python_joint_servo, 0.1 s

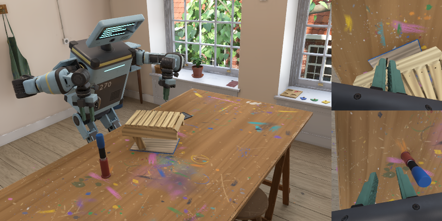R joints 145 77 -107 110 -80 99 -81, 424 -428 280, 0 0 -100, 91 41 0, 35. L joints 110 29 -76 100 -88 95 145, 488 88 225, -4 -15 -99, 96 -27 0, 6. Torso joints 418. Base. Camera 1550 -1178 868, -59 70 -40, 78 63 -6
right.servo_j([2.529, 1.342, -1.863, 1.926, -1.391, 1.725, -1.411])
right.gripper.move(0.035)
left.servo_j([1.917, 0.514, -1.325, 1.746, -1.535, 1.652, 2.525])
left.gripper.move(0.006)
torso.move(0.418)
base.move(0.000, 0.000, 0.000)

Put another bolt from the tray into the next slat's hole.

left.servo_j([1.884, 0.464, -1.259, 1.647, -1.478, 1.576, 2.483])
left.gripper.move(0.000)
